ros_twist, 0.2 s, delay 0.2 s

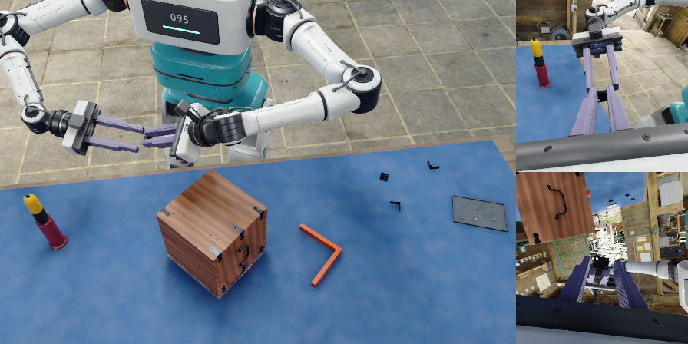R 402 -35 261, -12 99 -10, -94 -8 33, 42. L 407 8 282, -10 -86 -50, -94 -8 33, 17. Base. Camera 1058 482 1091, -60 -18 -78, -29 96 1

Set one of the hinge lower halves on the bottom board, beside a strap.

right_twist: {linear: {x: 0.014, y: -0.121, z: 0.015}, angular: {x: 0.00, y: 0.00, z: 0.00}}
right_gripper: {position: 0.042}
left_twist: {linear: {x: 0.081, y: 0.092, z: 0.005}, angular: {x: 0.51, y: 0.26, z: 0.24}}
left_gripper: {position: 0.000}
cmd_vel: {linear: {x: 0.000, y: 0.000}, angular: {z: 0.00}}
